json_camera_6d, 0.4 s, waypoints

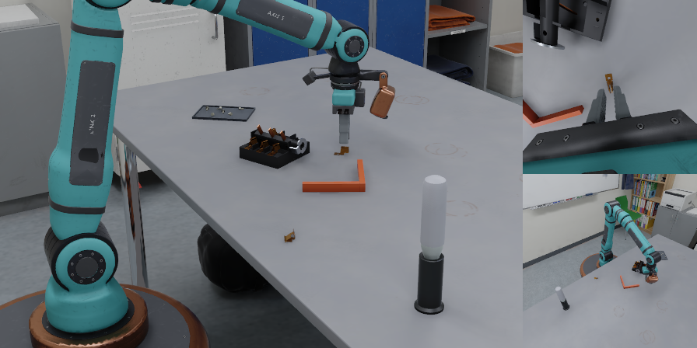R 191 -87 1998, 3 92 40, 17 -40 90, 15. Base. Camera 764, -3 -92 -40
{"arm": {"position": [0.191, -0.087, 1.998], "rotation": [-0.985, -0.042, 0.165, 0.168, -0.397, 0.902], "gripper": 0.015}, "base": [0.000, 0.000, 0.000]}

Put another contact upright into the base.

{"arm": {"position": [0.194, -0.068, 2.006], "rotation": [-0.973, -0.065, 0.220, 0.228, -0.392, 0.891], "gripper": 0.015}, "base": [0.000, 0.000, 0.000]}
